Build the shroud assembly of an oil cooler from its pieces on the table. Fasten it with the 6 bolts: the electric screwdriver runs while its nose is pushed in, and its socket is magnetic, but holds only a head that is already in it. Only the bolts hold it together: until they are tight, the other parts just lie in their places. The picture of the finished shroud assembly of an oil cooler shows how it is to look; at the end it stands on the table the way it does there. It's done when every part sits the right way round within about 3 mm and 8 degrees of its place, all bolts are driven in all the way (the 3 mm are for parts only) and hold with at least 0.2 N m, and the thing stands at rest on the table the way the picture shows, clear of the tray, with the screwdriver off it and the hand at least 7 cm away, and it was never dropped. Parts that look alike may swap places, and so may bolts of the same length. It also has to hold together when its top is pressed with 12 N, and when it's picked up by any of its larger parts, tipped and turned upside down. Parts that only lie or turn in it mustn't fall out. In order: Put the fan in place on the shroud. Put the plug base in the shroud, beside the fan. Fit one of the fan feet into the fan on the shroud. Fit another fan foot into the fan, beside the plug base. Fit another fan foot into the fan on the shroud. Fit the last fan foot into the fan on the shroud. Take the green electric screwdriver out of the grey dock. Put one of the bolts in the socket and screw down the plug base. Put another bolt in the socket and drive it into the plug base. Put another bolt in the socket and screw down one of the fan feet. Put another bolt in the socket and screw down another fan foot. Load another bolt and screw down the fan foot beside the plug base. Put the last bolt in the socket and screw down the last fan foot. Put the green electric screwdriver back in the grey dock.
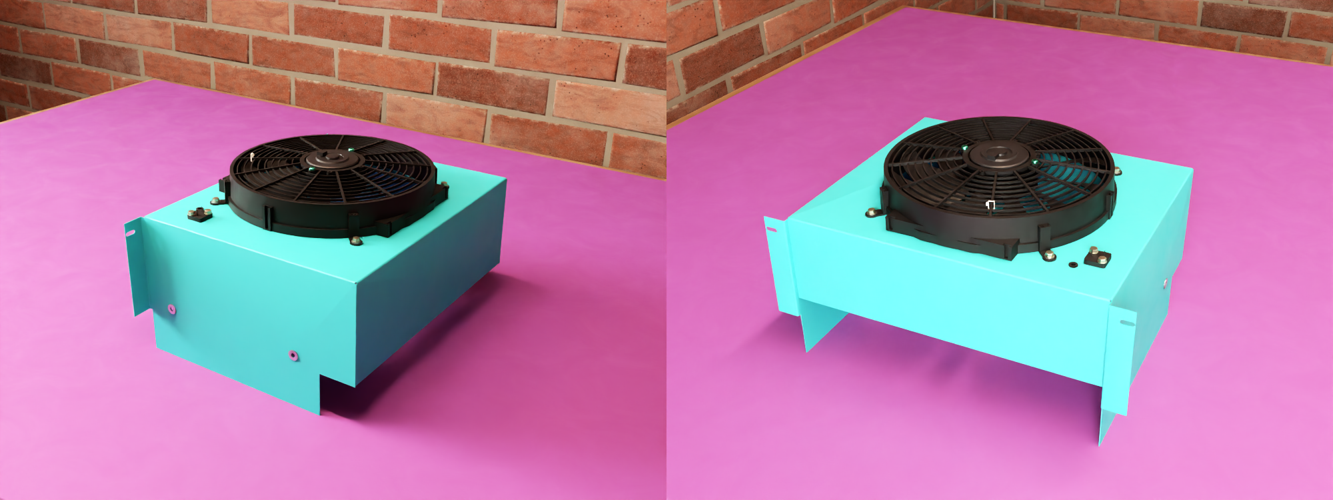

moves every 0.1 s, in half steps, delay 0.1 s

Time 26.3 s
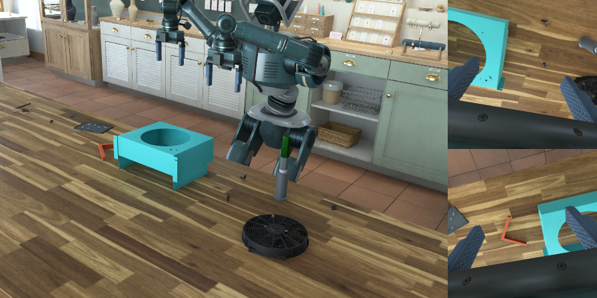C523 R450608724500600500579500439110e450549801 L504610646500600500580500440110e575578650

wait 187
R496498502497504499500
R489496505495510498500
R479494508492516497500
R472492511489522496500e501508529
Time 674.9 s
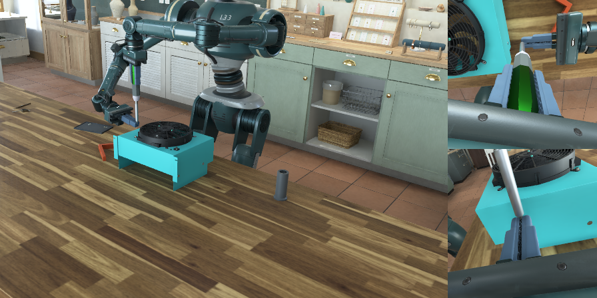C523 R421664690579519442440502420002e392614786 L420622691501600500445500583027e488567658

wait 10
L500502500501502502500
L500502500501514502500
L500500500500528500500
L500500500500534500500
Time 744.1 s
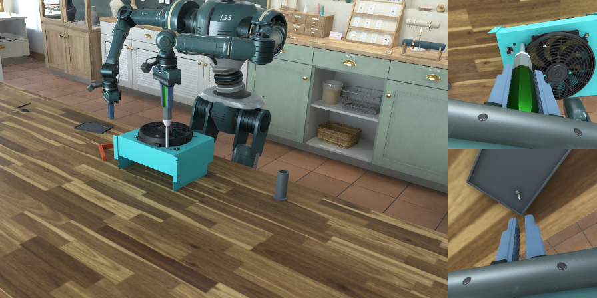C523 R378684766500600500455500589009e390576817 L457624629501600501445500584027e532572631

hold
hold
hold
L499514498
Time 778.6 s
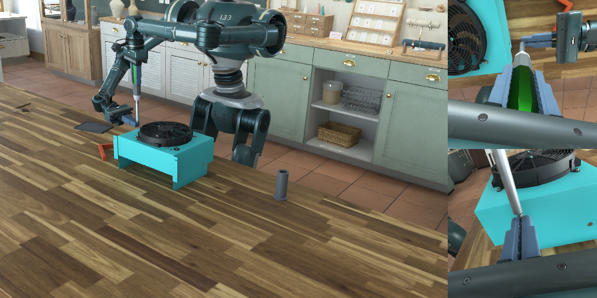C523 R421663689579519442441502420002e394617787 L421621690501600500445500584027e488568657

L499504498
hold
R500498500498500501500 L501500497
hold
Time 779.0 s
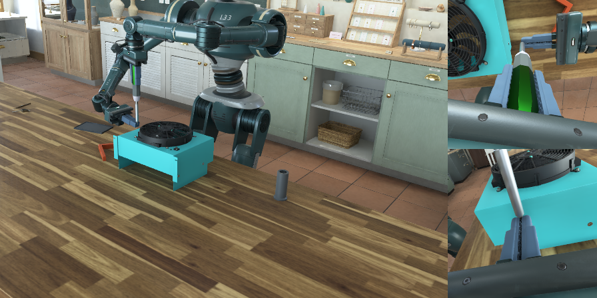C523 R421663689579519442441502420002e394617787 L421622690501600500445500584027e488568657

L503498501
hold
L501496502
L499496503
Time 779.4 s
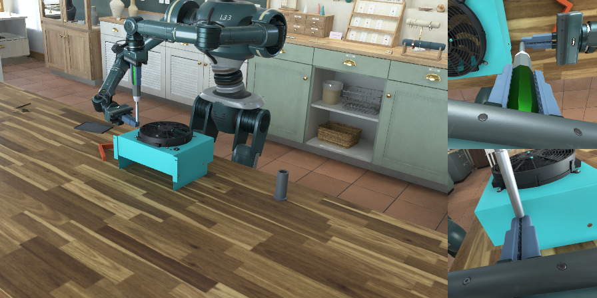C523 R421663689579519442441501419002e394617787 L421622690501600500445500584027e488568657

hold
L498498501
L497498499
L497496499
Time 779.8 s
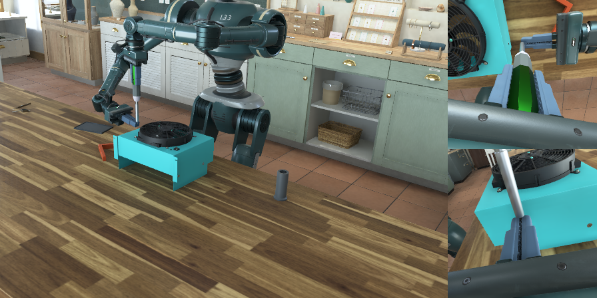C523 R421663689579519442441501420002e394617787 L421622690501600500445500584027e488568657

L500496500
L503496501
hold
hold
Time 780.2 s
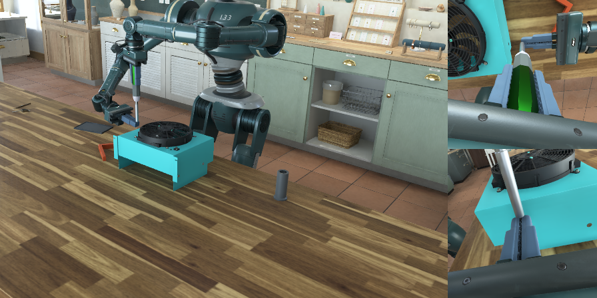C523 R421663689579519442441501420002e394617787 L421622690501600500445500584027e488568657

hold
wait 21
R500502500500500500514
R500502500500500500509
hold
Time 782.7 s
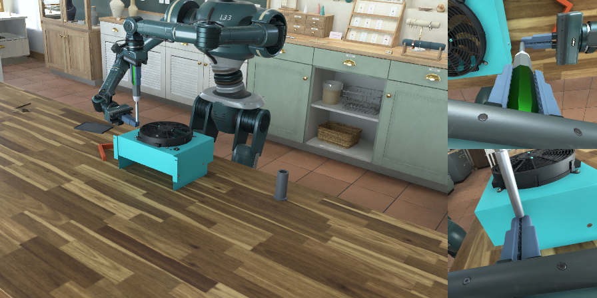C523 R421663689579519442441501420004e394617787 L421622690501600500445500584027e488568657

hold
hold
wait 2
R498500501 L500498500
R495500504 L500494500
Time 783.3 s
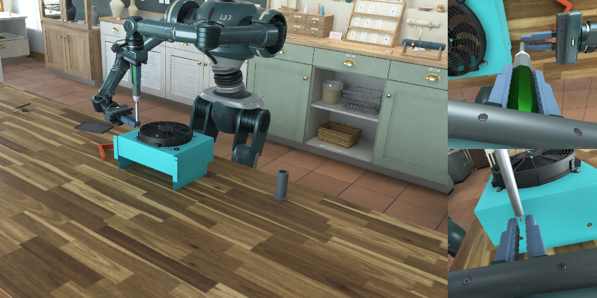C523 R421663689579519442441502420011e394617787 L421622690501600500445500584027e488568657

R492498506 L500488500
R489496510 L500482500
R487496511 L502470499
R487498511 L507454496
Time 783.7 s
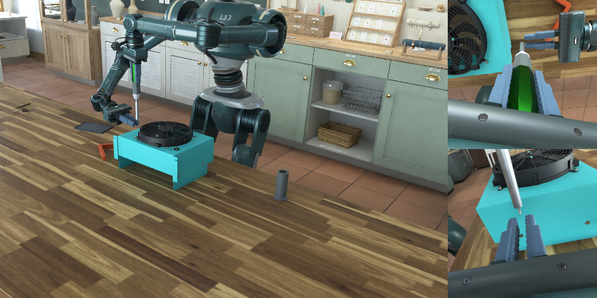C523 R419663691579519442441501420011e394617787 L421619690501600501445500584027e488567657

R485496514 L523436489
R481496516 L541428480
R480496514 L561440470
R482496513 L577460462
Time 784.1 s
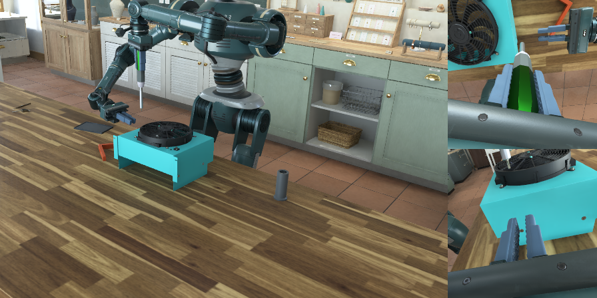C523 R415662694579519442441502420011e393615789 L427606687501600500445500584027e492560654

R486496511 L586478458
R488498508 L591492458
L593498457
R498498501 L593500457
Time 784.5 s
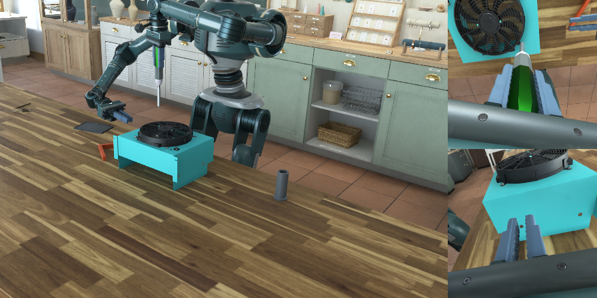C523 R412662696579519442441501420011e392614790 L446602678500600500445500584027e508558642

L593500457
L593500457
L591506458
L586516458
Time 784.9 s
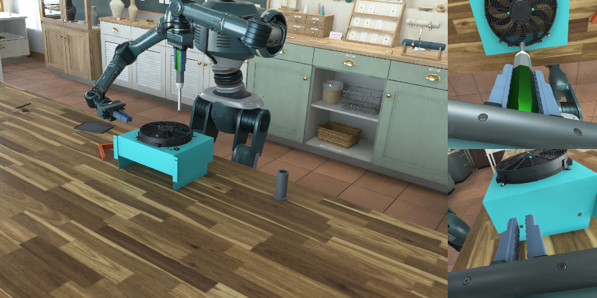C523 R412661696579519442441501420011e392614790 L466602668500600500445500584027e528560633

L575536461
L558552469
L534554483
L511542495
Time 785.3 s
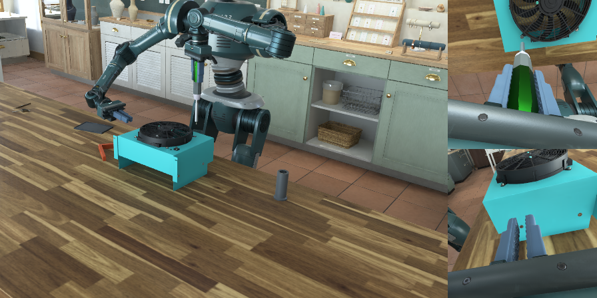C523 R412661696579519442441501420011e392614790 L481611661501600500445500584027e547566629

L500522500
L500506500
hold
hold
hold
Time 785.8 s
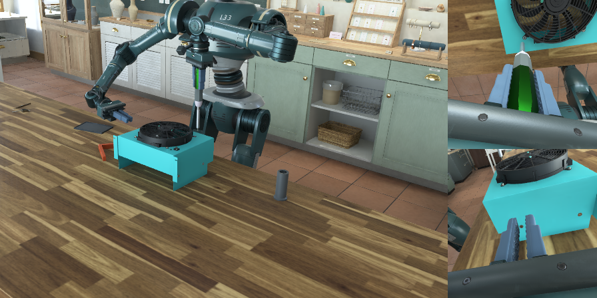C523 R412661696579519442441501420011e392614790 L482615661501600500445500584027e549569629

hold
hold
hold
hold
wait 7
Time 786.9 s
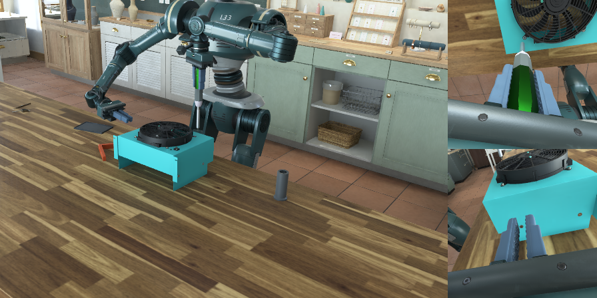C523 R412661696579519442441501420011e392614790 L482615661501600500445500584027e549569629

hold
hold
hold
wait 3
L500500500
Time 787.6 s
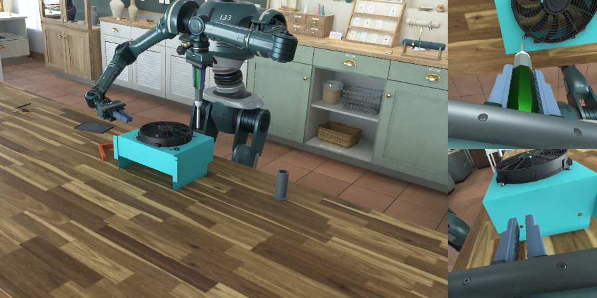C523 R412661696579519442441501420011e392614790 L482615661501600500445500584027e549569629

L495504498
L492506497
L492506497
L492506497
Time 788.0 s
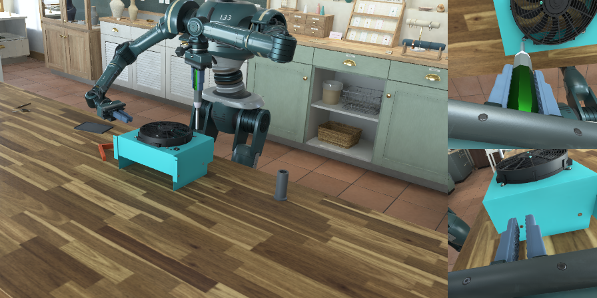C523 R412661696579519442441501420011e392614790 L481616660501600500445500584027e549570629

L494508496
L496508497
L498508501
L498510501
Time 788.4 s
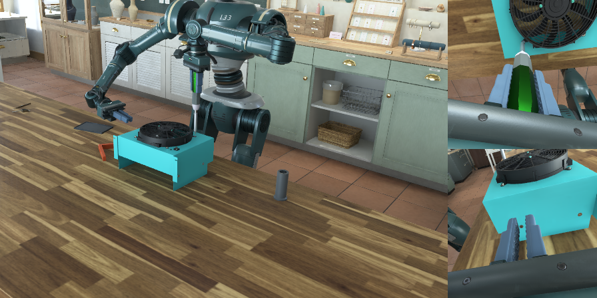C523 R412661696579519442441502420011e392614790 L480618659501600500445500584027e548571629

L498508501
L500506500
L501504502
L501502502
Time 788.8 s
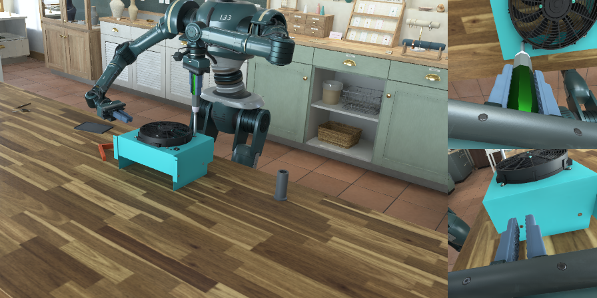C523 R412661696579519442441501420011e392614790 L479620660501600500445500584027e548572629

L499502503
L501504502
L500498500
hold
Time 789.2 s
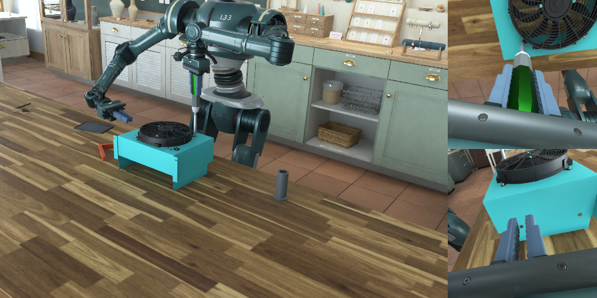C523 R412661696579519442441501420011e392614790 L479620660501600500445501584027e547572629

hold
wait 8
L501498502
L502500504
hold
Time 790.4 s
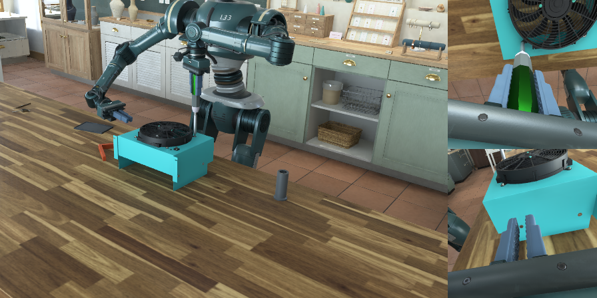C523 R412661696579519442441501420011e392614790 L479620660501600500445500584027e547572629

L497502499
hold
L502502499
hold
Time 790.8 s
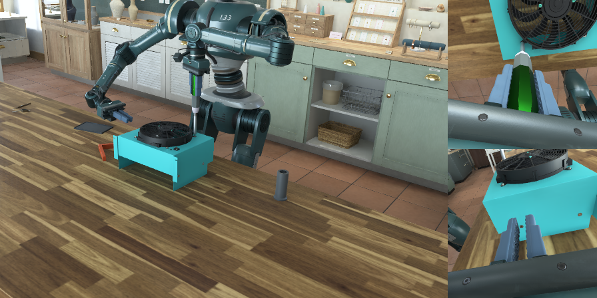C523 R412661696579519442441501420011e392614790 L479621660501600501445500584027e547572629

L502500504
L497500504
L497502499
L500502496
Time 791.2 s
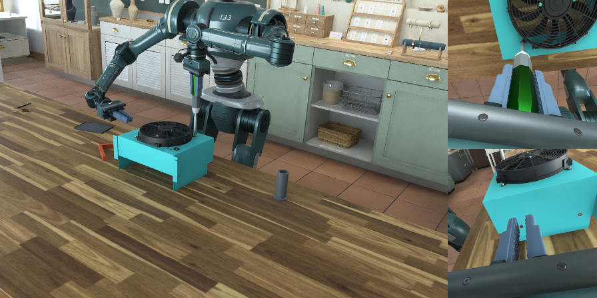C523 R412661696579519442441501420011e392614790 L479621660501600500445500584027e547572629

L504500498
L504500503
L497502504
hold
